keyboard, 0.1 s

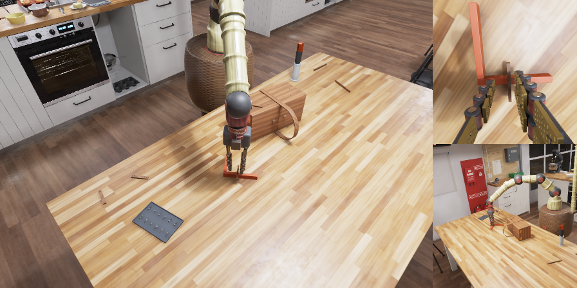R 55 769 724, 0 100 1, 99 0 -15, 30. Base. Camera 1587, -2 67 74, 100 2 0

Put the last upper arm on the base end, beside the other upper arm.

> f2
